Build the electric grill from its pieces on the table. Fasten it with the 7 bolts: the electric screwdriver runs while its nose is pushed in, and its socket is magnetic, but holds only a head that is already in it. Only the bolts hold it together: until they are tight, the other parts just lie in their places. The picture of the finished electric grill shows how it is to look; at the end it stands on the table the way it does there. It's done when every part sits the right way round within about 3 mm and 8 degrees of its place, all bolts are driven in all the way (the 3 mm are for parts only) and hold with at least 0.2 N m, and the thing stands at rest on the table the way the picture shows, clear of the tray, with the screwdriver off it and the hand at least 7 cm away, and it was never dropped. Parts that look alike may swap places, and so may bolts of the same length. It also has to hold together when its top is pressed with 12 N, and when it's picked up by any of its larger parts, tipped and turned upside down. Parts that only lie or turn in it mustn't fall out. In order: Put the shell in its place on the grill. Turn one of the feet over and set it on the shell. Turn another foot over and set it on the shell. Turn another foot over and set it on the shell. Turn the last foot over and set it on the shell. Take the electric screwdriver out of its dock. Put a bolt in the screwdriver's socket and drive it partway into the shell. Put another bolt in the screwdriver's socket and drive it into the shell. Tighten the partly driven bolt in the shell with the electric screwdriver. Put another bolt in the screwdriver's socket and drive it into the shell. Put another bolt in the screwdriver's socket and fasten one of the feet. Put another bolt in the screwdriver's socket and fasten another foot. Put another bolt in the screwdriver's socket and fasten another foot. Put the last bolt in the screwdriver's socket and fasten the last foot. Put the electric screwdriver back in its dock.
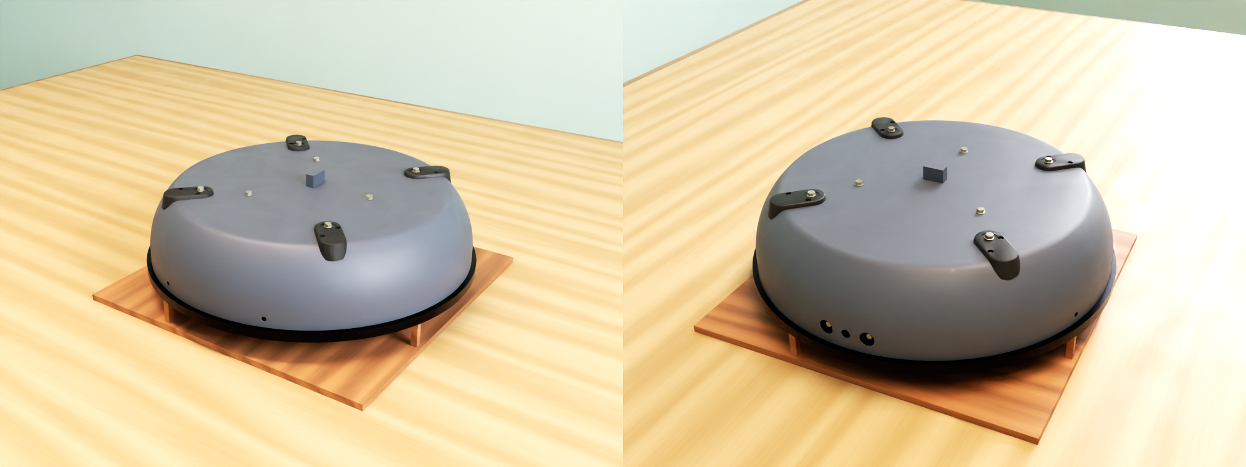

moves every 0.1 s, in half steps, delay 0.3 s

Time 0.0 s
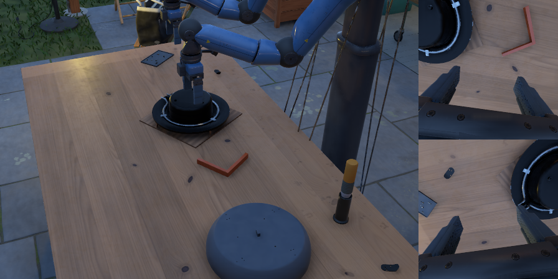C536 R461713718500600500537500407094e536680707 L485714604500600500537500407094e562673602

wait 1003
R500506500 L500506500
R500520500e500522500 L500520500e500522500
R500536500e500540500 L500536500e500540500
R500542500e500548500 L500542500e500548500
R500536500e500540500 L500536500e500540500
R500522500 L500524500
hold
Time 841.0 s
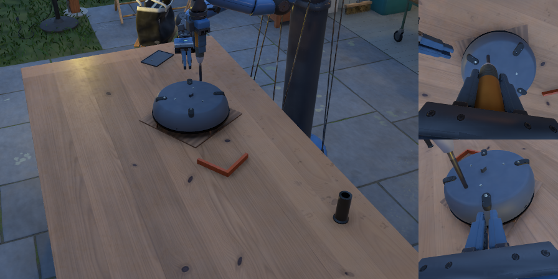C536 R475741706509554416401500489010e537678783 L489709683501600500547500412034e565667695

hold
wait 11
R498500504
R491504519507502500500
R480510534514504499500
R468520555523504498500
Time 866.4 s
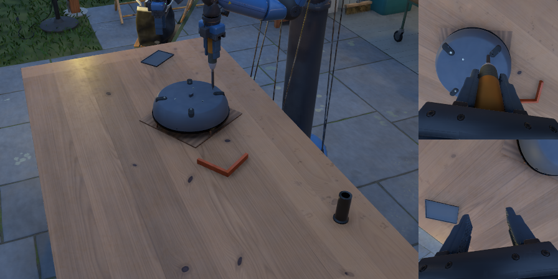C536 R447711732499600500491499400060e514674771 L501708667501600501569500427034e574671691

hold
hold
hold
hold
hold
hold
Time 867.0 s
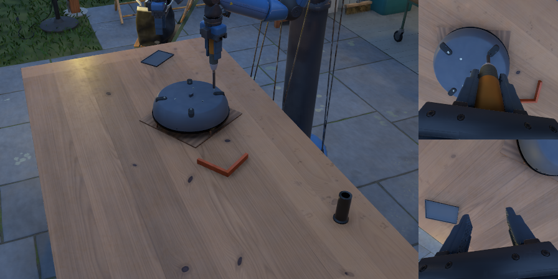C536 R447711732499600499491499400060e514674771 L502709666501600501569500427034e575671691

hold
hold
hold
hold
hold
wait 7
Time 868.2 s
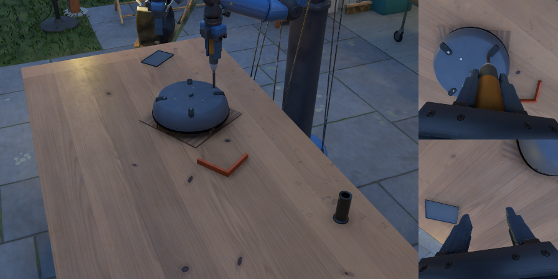C536 R447711732499600499491499400060e514674771 L502709666501600501569500427034e575671691

hold
hold
hold
hold
hold
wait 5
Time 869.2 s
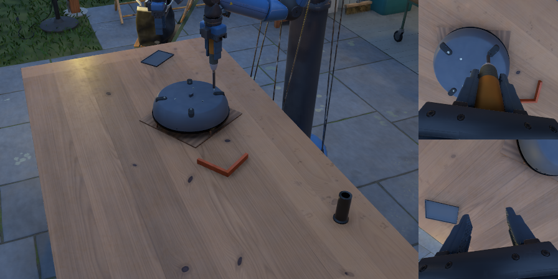C536 R447711732499600499491499400060e514674771 L502709666501600501569500427034e575671691

hold
hold
hold
hold
hold
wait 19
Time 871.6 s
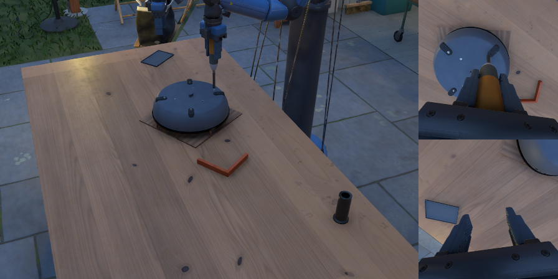C536 R447711732499600499491499400060e514674771 L502709666501600501569500427034e575671691

hold
hold
hold
hold
hold
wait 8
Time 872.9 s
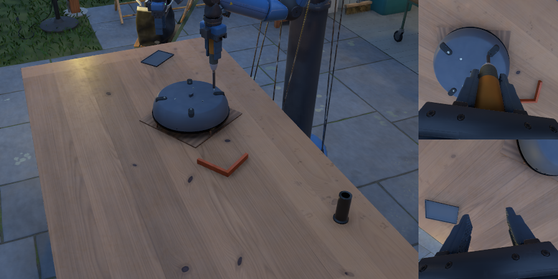C536 R447711732499600499491499400060e514674771 L502709666501600501569500427034e575671691

hold
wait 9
L506500498
L514506495
L512508493
L506508495
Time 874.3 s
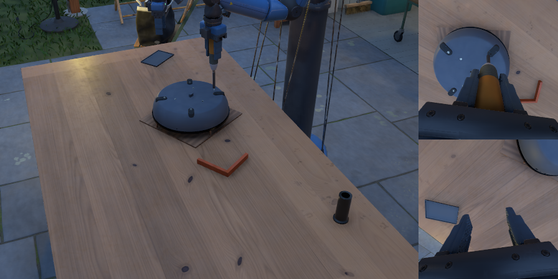C536 R447711732499600499491499400060e514674771 L503709666501600501569500427034e575671691

L502506499
L501504502
L501504502
L501506502
L500506500
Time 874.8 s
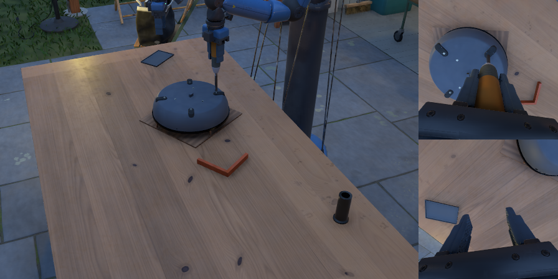C536 R447711732499600499491499400060e514674771 L504711665501600501569500427034e577672691

L500506500
hold
hold
hold
hold
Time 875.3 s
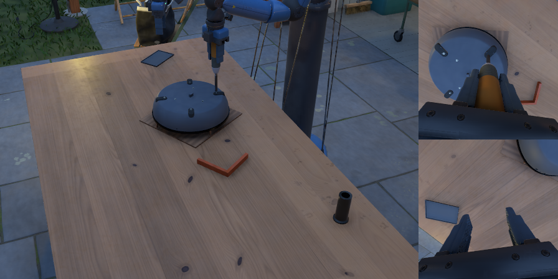C536 R447711732499600499491499400060e514674771 L504712665501600501569500427034e577672691

hold
hold
hold
hold
L502504503
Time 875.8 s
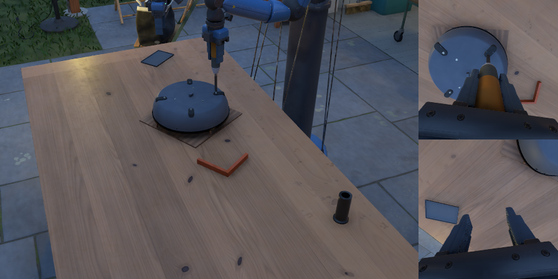C536 R447711732499600499491499400060e514674771 L504712665500600500569500427034e577672691

hold
L502504506
L500504507
L500504507
hold
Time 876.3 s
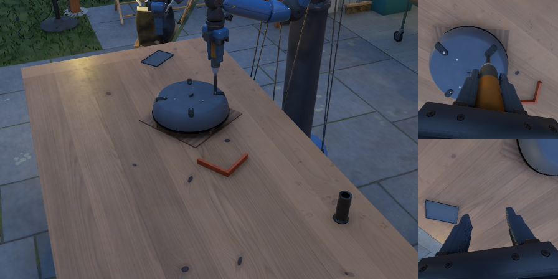C536 R447711732499600499491499400060e514674771 L504712665500600500569500427034e577672691

L501504504
hold
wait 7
L502504503
hold
L504506502
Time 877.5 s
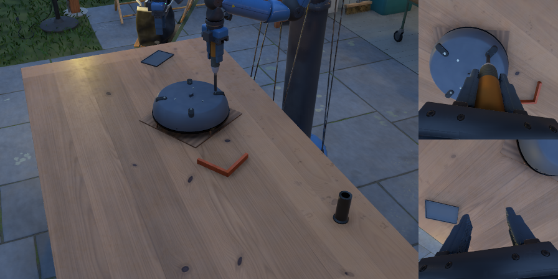C536 R447711732499600499491499400060e514674771 L504711666501600500569499427034e577672691

L506506501
hold
L507504502
hold
hold
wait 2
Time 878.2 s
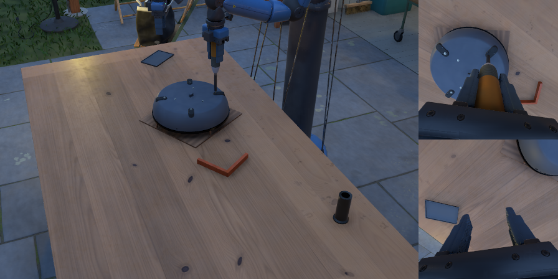C536 R447711732499600499491499400060e514674771 L504711666500600500569500427034e578672692

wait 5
L506502501
L504496499
L504498499
L503502498
L502504499
L502506499
L502506499
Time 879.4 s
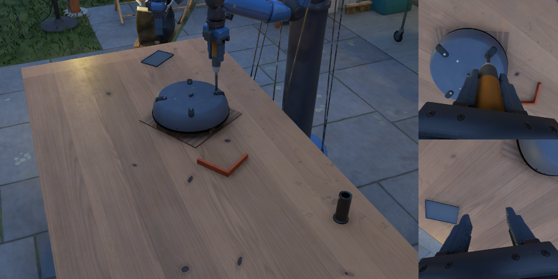C536 R447711732499600499491499400060e514674771 L505711666501600501569500427034e578672691

hold
hold
hold
hold
hold
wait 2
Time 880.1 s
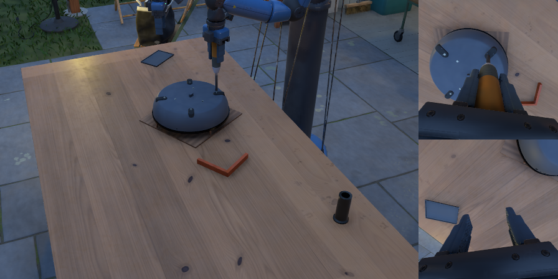C536 R447711732499600499491499400060e514674771 L505712666501600502569501427034e577672691

hold
hold
hold
L499504498
hold
L499504496
L498504494
L496504495
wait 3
